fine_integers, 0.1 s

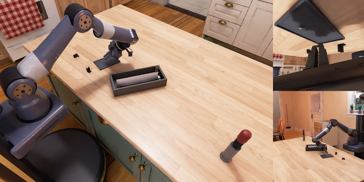R 559 -31 49, -32 66 -68, -74 -62 -26, 5. Base. Camera -132 -682 748, 58 35 -74, 53 -85 0
55913,-3097,4877,-22947,9184,7998,535,0,0,0

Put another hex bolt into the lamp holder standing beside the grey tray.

54127,-2759,6154,-23607,6043,5759,595,5,11,0
